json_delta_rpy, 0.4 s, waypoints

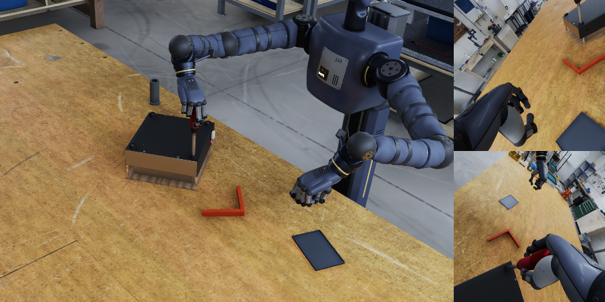R 657 -20 257, 0 -9 -100, 12 99 -9, 22, tips 16 29 123, 24 66 125, 6 66 125, -10 43 56, -22 42 51. L 578 434 207, 0 0 -100, -89 46 0, 3, tips 18 -34 106, 18 -60 108, 6 -43 74, -10 -40 66, -21 -39 60. Base. Camera 1475 1273 1152, -49 -67 -55, -83 56 6

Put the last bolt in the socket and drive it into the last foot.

{"right": {"position": {"x": 0.5, "y": 0.2, "z": -5.7}, "rotation": {"roll": 0.1, "pitch": 0.0, "yaw": 0.0}, "grip": 0.07, "thumb": {"thumb_x": 3.0, "thumb_y": 34.2, "thumb_z": -15.5}, "index": {"index_x": -2.7, "index_y": -17.1, "index_z": -5.6}, "middle": {"middle_x": -1.0, "middle_y": -15.0, "middle_z": -6.0}, "ring": {"ring_x": -0.2, "ring_y": 0.0, "ring_z": -0.1}, "little": {"little_x": 0.7, "little_y": -0.8, "little_z": 0.8}}, "left": {"position": {"x": 0.3, "y": 0.0, "z": -0.2}, "index": {"index_x": -0.4, "index_y": 0.1, "index_z": 0.0}, "middle": {"middle_x": 0.0, "middle_y": -0.2, "middle_z": -0.5}, "ring": {"ring_x": 0.0, "ring_y": 0.1, "ring_z": 0.0}, "little": {"little_x": 0.4, "little_y": -0.1, "little_z": -0.8}}}
